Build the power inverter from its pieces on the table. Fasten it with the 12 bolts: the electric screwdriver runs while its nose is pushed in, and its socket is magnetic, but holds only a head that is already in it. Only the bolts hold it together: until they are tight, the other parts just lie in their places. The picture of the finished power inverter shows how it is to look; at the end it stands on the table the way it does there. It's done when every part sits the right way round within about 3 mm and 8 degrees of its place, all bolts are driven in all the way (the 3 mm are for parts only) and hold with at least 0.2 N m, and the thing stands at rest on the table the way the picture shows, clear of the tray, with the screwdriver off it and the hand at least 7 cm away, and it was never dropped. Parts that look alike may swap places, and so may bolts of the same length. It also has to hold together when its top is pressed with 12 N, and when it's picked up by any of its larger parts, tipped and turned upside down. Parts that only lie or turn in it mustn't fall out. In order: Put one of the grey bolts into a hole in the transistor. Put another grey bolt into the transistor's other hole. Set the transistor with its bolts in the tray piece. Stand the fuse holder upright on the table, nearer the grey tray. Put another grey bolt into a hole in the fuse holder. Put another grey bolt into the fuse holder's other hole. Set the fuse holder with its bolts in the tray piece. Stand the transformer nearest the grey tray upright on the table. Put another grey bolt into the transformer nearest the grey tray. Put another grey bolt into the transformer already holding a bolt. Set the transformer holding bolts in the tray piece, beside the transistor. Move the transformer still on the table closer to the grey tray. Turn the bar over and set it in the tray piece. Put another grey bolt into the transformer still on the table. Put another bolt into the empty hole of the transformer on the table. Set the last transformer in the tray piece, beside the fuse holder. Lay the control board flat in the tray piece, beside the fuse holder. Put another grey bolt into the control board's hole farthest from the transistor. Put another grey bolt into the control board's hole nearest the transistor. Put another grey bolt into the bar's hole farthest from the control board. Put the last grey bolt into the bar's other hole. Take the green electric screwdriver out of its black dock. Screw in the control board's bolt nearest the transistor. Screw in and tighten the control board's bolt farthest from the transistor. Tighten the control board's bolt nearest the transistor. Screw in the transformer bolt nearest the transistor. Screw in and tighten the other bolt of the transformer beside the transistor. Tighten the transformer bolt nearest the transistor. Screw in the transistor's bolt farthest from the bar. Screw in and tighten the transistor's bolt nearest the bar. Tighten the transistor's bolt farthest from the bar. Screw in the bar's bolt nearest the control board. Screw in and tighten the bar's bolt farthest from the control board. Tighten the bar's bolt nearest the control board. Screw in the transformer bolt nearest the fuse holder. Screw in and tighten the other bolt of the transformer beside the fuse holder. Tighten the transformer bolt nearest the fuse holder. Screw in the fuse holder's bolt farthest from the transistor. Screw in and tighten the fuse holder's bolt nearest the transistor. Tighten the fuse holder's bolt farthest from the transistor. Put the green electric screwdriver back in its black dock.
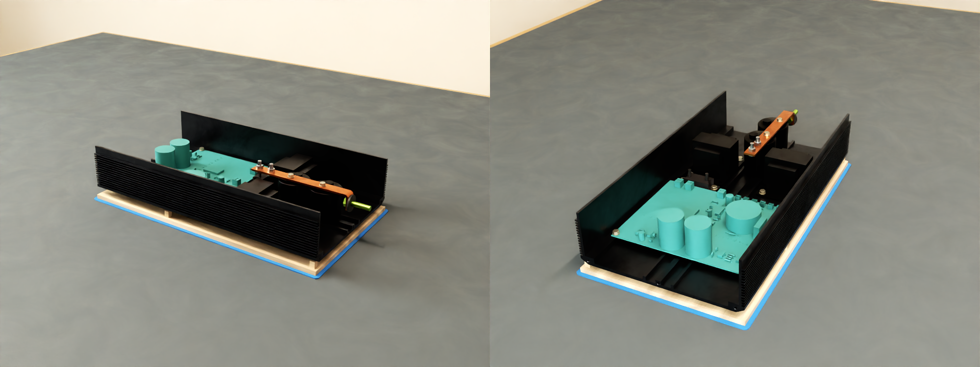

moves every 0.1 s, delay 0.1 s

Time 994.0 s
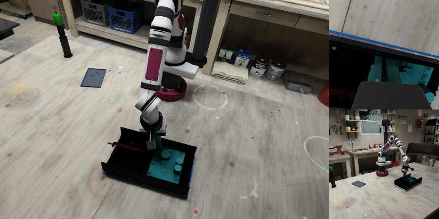C546 R504660358512598514599489492006

hold
hold
hold
hold
hold
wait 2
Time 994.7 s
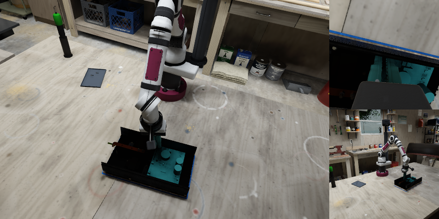C546 R504660358512598514599489492006

hold
hold
hold
hold
hold
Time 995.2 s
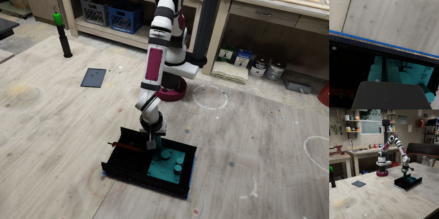C546 R504660358512598514599489492006

hold
hold
hold
hold
hold
hold
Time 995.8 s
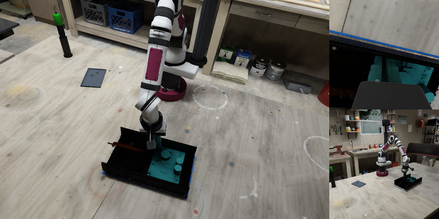C546 R504660358512598514599489492006

hold
hold
hold
hold
hold
hold
